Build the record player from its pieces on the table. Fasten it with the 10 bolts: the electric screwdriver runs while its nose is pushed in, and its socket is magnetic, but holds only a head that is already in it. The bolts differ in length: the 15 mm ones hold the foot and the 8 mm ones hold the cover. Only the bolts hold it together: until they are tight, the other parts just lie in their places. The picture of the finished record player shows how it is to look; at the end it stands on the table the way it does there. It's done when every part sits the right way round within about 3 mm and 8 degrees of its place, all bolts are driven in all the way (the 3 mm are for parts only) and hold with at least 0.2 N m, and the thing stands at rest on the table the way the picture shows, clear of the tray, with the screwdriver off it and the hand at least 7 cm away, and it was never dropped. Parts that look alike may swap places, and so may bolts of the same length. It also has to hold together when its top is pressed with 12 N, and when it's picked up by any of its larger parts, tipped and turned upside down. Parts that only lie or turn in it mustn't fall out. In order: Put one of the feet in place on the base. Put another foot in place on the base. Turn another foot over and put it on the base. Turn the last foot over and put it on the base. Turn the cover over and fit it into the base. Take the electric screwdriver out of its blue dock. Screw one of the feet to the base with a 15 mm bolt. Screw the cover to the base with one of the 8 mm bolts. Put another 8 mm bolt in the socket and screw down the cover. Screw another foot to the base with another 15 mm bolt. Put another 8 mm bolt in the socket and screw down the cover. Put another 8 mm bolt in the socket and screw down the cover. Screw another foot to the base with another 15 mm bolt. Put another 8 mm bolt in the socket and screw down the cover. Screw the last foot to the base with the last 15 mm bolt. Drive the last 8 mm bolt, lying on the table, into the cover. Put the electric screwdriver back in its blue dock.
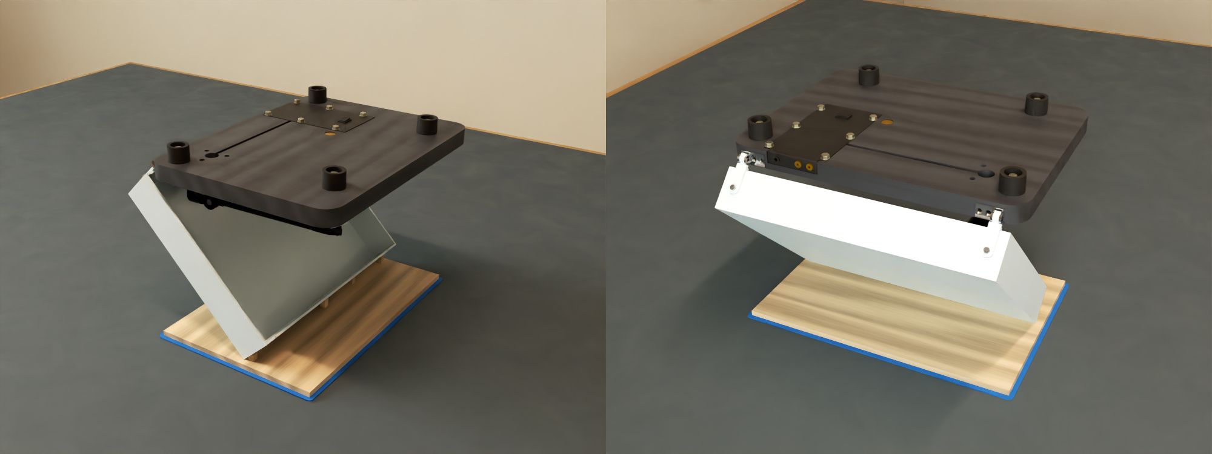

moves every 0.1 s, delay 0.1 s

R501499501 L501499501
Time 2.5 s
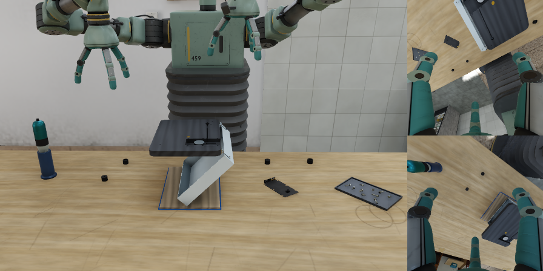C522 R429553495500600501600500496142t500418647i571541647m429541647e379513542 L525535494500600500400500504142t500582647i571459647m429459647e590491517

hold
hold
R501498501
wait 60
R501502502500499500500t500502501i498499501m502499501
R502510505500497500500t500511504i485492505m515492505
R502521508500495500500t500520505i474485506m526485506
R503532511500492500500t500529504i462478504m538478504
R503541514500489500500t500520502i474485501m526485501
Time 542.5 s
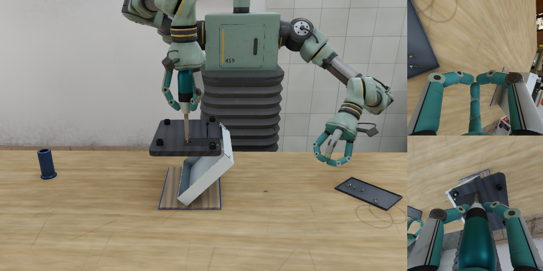C522 R489560452502600503437499578023t500481646i521511647m489509646e454504513 L585608465453577457475442423007t500511633i510494633m490495632e652584547

R500498502 L513501498516484500500
L513502498516484500500
L513502498516483499500
L513502497515483498500t500501500
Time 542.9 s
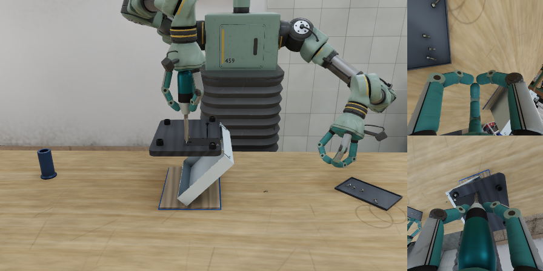C522 R490560452502600503437499578023t500481646i521511647m489509646e454504513 L590609464461585464492458410008t500511633i510494633m490494632e651581542

L513502497515483498500
R499498502 L513502498514482498500
L513502498514482498500
L513502498513482497500i501499500
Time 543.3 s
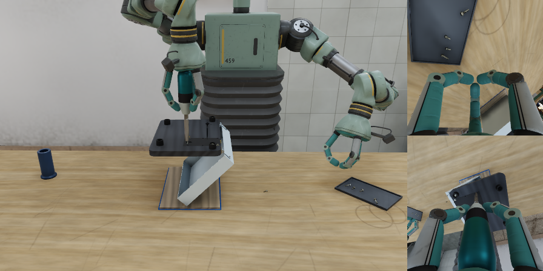C522 R490560452502600503437499578023t500481646i521511647m489509646e454504513 L594611464468590471509472404008t500512633i510494633m490494632e650577538

Rm528483476 L512503498513482497500e494487484
L511503498513481496500e496483484
L511503498512481496500e496481483
Ri467479476 L511503498511481495500t500501500i501500500m499500500e496481483
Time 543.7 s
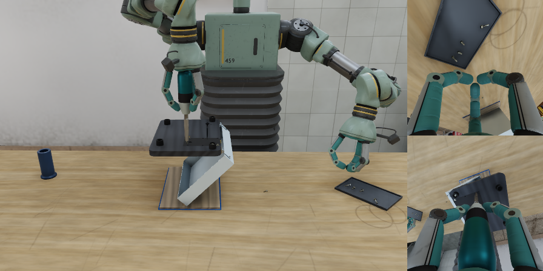C522 R490560452502600503437499578023t500481646i521511647m489509646e454504513 L599613463477595480529487405009t500512633i511493633m490494632e649572533

L510503498511481495500e494482483
L508503498511480495500e493482483
L507503499510480494500
L507504499509480494500t500501500m499499500e491483484
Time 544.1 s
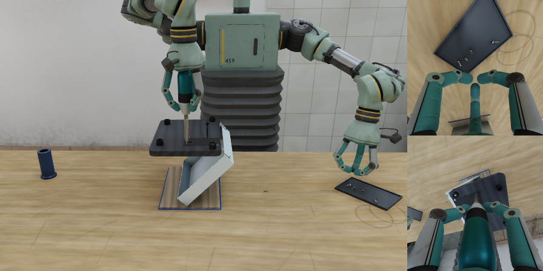C522 R490560452502600503437499578023t500481646i521511647m489509646e454504513 L602615462487598489550497414010t500513633i512493633m489494632e647566528

L508505499508482493500
L510508499507483494500e491487487
Rm528482476 L512515499506486495500
L511520499505489496500
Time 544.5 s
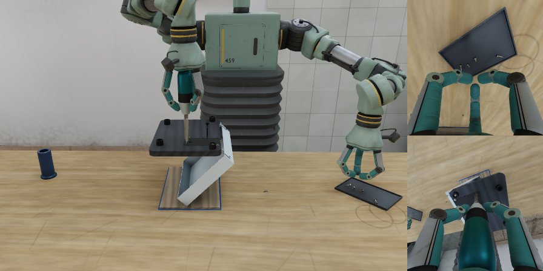C522 R490560452502600503437499578023t500481646i521511647m489509646e454504513 L607619461496600497568500427012t500514633i512493633m488493632e645562525

Ri467480476 L507522499504491497500
L503518500503494497500
L501510501501496498500
hold
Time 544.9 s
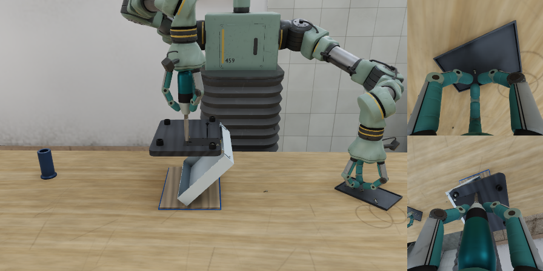C522 R490560452502600503437499578023t500481646i521511647m489509646e454504513 L608625461499600500573501432012t500514633i512493633m488493632e642564523

hold
hold
hold
hold
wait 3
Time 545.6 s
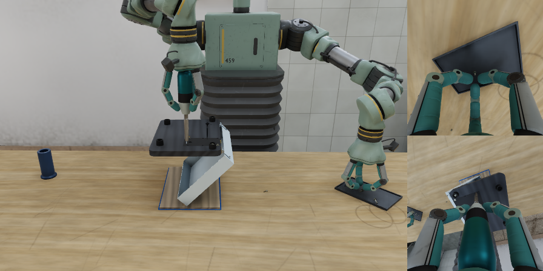C522 R490560452502600503437499578023t500481646i521511647m489509646e454504513 L608625461499600500573501432012t500514633i512493633m488493632e642564524

hold
hold
hold
hold
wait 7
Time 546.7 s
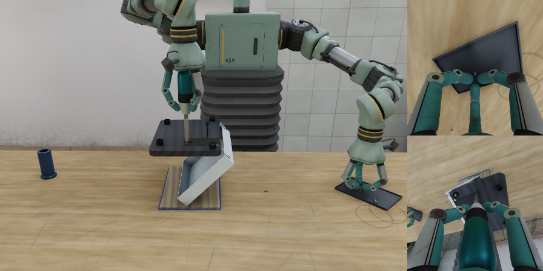C522 R490560452502600503437499578023t500481646i521511647m489509646e454504513 L608625461499600500573501432012t500514633i512493633m488493632e642564524

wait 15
L499499501
R500500502 L499502501500501500500
R500502502 L500505502500502500500
R500503502 L500507502
R500502502 L500507502
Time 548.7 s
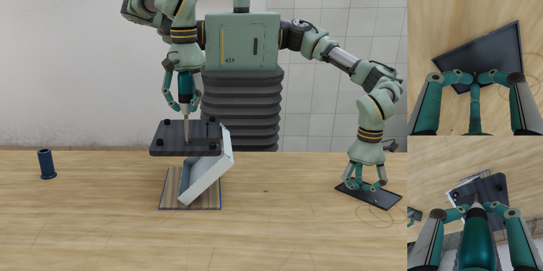C522 R490561452502600503437499578023t500481646i521511647m489509646e454505513 L608626461499600500572501431012t500514633i512493633m488493632e642565524

R500501502 L500506501
R500501503 L500505501
L500503501
R499499502
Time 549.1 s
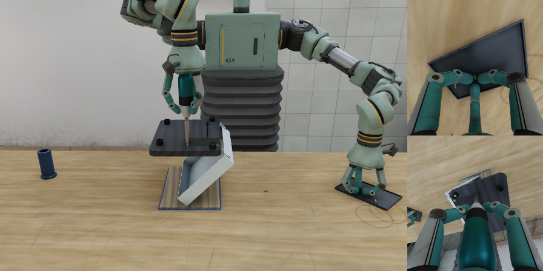C522 R490562452502600503437499578023t500481646i521511647m489509646e454505513 L608629461499600500572501431012t500514633i512494633m488493632e642566524

hold
Li501499500
hold
hold
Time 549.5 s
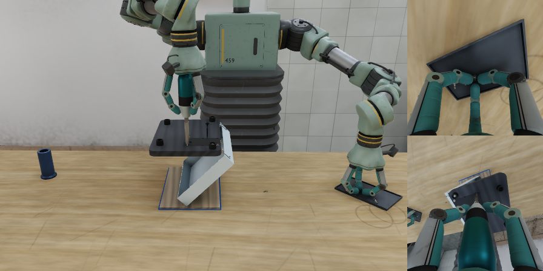C522 R490562452502600503437499578023t500481646i521511647m489509646e454505513 L608629461499600500572501431012t500514632i512493632m488493632e642566524

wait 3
R500498502 Lt500498499i498501499m503502499
R500499502 Lt500496498i495503497m505503497
Lt500495497i493504495m507504495
R499500501 L499500501t500496498
R499499501 L499499501t500497499i496502498m504502498
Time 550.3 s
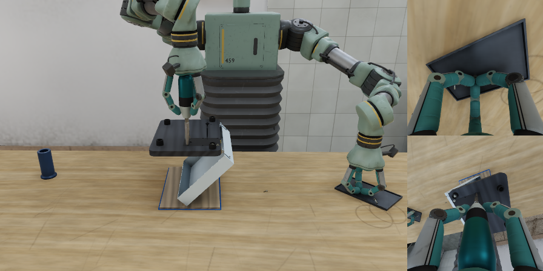C522 R490563452502600503437499578023t500481646i521511647m489509646e454506513 L608630461499600500572501431002t500510630i508495629m493496629e642567524

hold
R500499501
Lt500500501i499501500m501500501
R500499502
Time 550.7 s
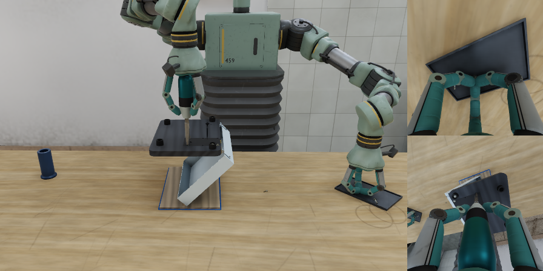C522 R490563452502600503437499578023t500481646i521512647m489509646e454506513 L608630461499600500572501431000t500509630i507496630m494496630e642567524

R500499503499500500500
R499499503 Lt500499500i498501499m501501500
R498499503
R497499502
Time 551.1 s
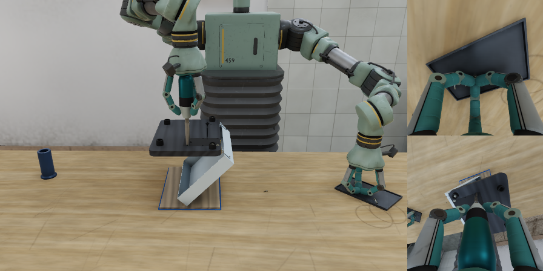C522 R490563453502600502437500577023t500481646i521511647m489509646e453506513 L608630461499600500572501431000t500509631i507496630m494496630e642567524

R498499501
R499499500 Lt500499500
hold
hold
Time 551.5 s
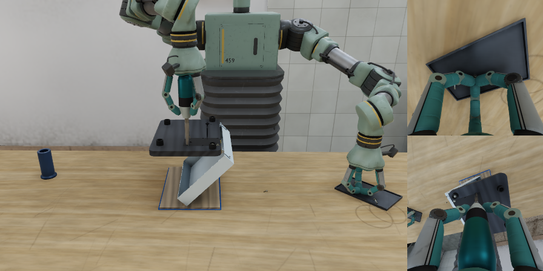C522 R490563452503600503437500578023t500481646i521511647m489509646e453506513 L608629461499600500572501431000t500508631i507496631m494496630e642566524

R500500502 L500497501i497502499
L500495501m502501499
L500493501
L499491501t500498499
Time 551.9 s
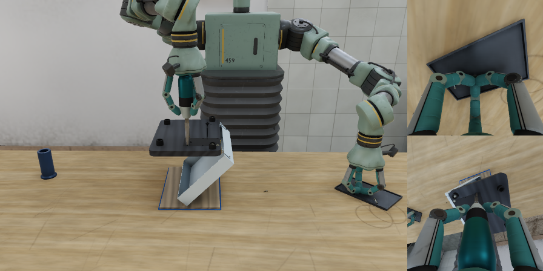C522 R490563452502600502437500578023t500481646i521511647m489509646e454506513 L608629461499600500572501431000t500509631i507496631m494496630e642566524

L499490501
L499490501
L500491501
hold
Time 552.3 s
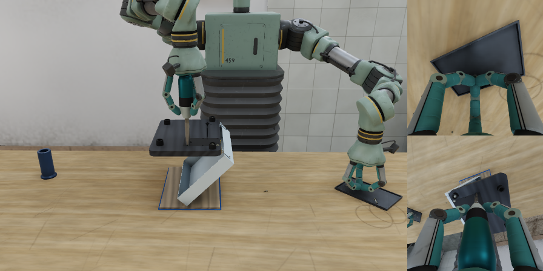C522 R490563452502600502437500578023t500481646i521511647m489509646e454506513 L608626461499600500572501431000t500508631i507496631m494496630e642564524

Ri467479476 L499496500
hold
hold
L500498501
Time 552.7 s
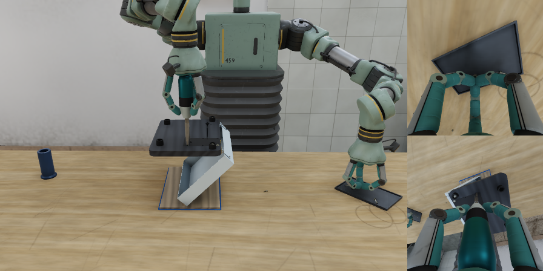C522 R490563452502600502437500578023t500481646i521511647m489509646e454506513 L609625461499600500572501431000t500508631i507496631m494496630e642564523

hold
hold
L499498501
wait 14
Rt500526484
hold
hold
hold
hold
hold
hold
hold
hold
hold
hold
Rm528483477
hold
hold
hold
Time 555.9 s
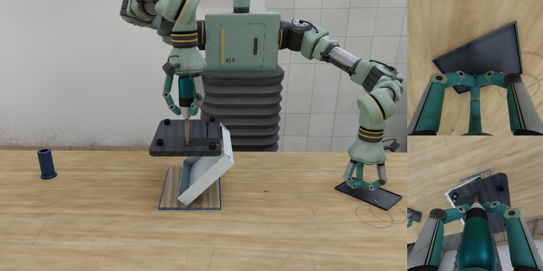C522 R490563452502600502437500578023t500481646i521511647m489509646e454506513 L608625461499600500572501431000t500508631i507496631m494496630e642564523

R499499501
hold
R500499502
hold
R499499503
hold
R497499501
hold
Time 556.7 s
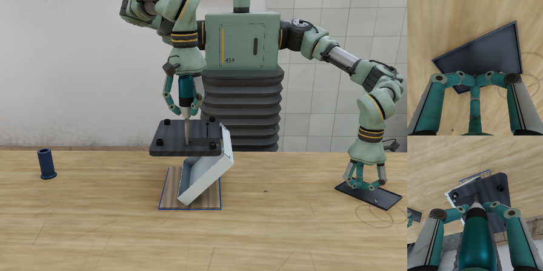C522 R490563453502600502437500578023t500481646i521511647m489509646e453506513 L608625461499600500572501431000t500508631i507496631m494496630e642564523

R498499500
R500499500
R501499500
R501499501
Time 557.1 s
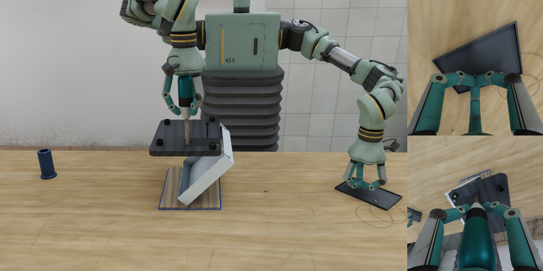C522 R490563452503600503437500578023t500481646i521511647m489509646e454506513 L608625461499600500572501431000t500508631i507496631m494496630e642564523

R501499502
R500499503
R499500502
hold
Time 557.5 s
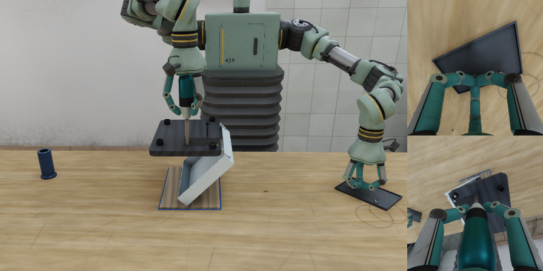C522 R490563452502600503437499578023t500481646i521511647m489510646e454506513 L608625461499600500572501431000t500508631i507496631m494496630e642564523

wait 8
Rm527482477
hold
hold
hold
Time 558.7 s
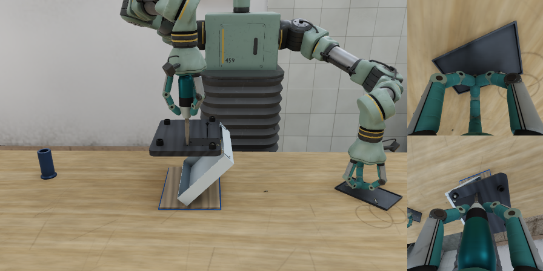C522 R490563452502600502437499578023t500481646i521511647m489509646e454506513 L608625461499600500572501431000t500508631i507496631m494496630e642564523

hold
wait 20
R499501502
R499503502
R499504501
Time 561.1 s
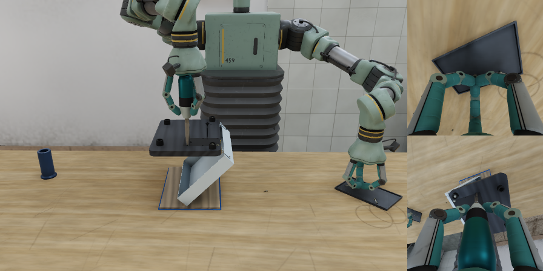C522 R490563452502600502437500578023t500481646i521511647m489509646e453506513 L608625461499600500572501431000t500508631i507496631m494496630e642564523

R499505501
R499505501
hold
hold
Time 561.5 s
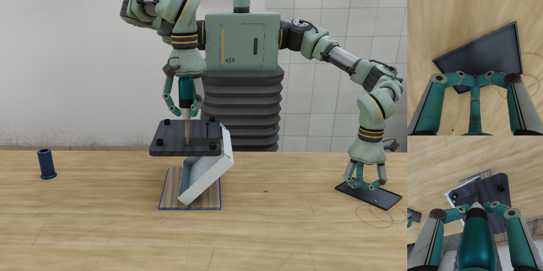C522 R490564452502600502437500578022t500481646i521511647m489509646e453506513 L608625461499600500572501431000t500508631i507496631m494496630e642564523

R498504502
R498504501
hold
R499504500
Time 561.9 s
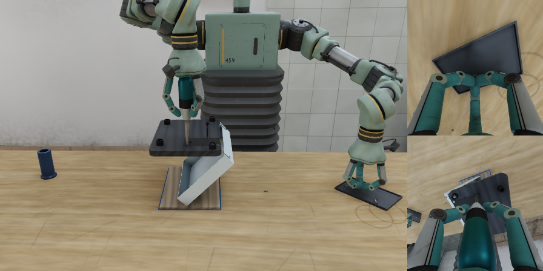C522 R490564452502600502437500578022t500481646i521511647m489509646e453507513 L608625461499600500572501431000t500508631i507496631m494496630e642564523

hold
R500505501
hold
R500505502
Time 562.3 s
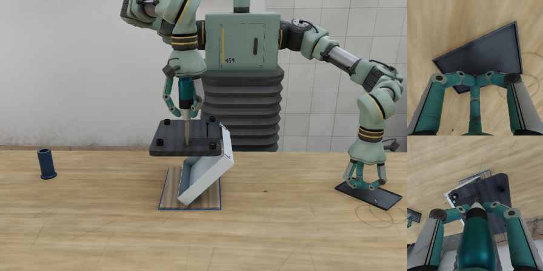C522 R490564452502600502437500578022t500481646i521511647m489509646e454507512 L608625461499600500572501431000t500508631i507496631m494496630e642564523

R499506502
R498506502
R498507501
R498508501
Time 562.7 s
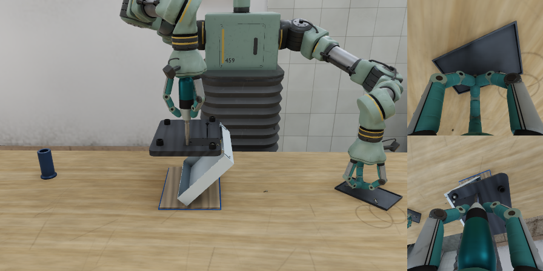C522 R490564453502600502437500578022t500481646i521511647m489509646e453507513 L608625461499600500572501431000t500508631i507496631m494496630e642564523

hold
R499508501
R499509501
hold
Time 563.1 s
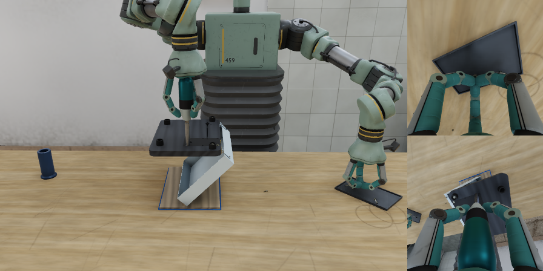C522 R490564453502600502437500578022t500481646i521511647m489509646e453507513 L608625461499600500572501431000t500508631i507496631m494496630e642564523

R499510501
hold
R499511500t500525485i466481476m527481476
hold
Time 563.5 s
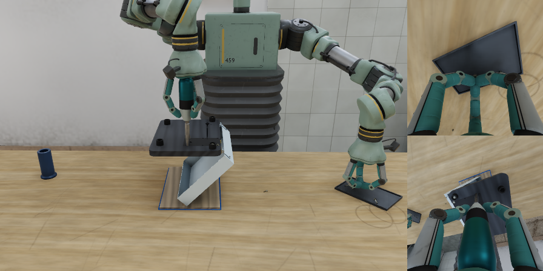C522 R490565452502600502437500578022t500481646i521512647m489509646e453507512 L608625461499600500572501431000t500508631i507496631m494496630e642564523

R498511501
hold
hold
hold
